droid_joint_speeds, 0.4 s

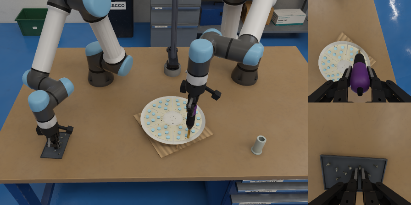R joints -31 19 121 139 90 59, 550 -560 28, 0 0 -100, 100 -1 0, 6. L joints 26 17 85 102 90 94, 544 32 247, 0 0 -100, 93 -38 0, 35. Camera 1305 -138 1034, -71 2 -70, 2 100 0

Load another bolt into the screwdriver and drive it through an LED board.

[0.01, -0.02, 0.02, 0.01, 0.00, 0.01, 0.91, 0.00, -0.01, -0.03, -0.05, 0.00, 0.07, 0.71]
